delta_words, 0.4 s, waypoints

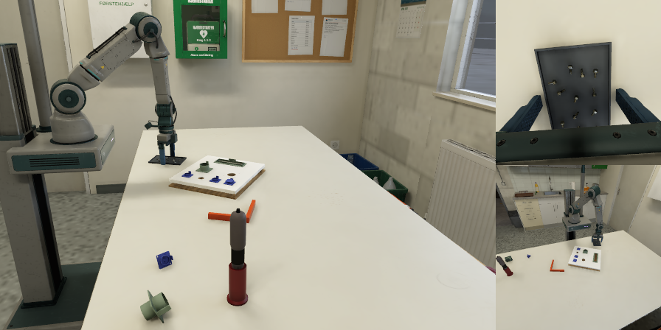R -355 555 1598, 0 100 0, 16 0 99, 110. Base. Camera 569, 1 34 94, 100 -2 0

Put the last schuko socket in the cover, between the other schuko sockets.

R right 16 up 24 near 24 cw 10 close 1
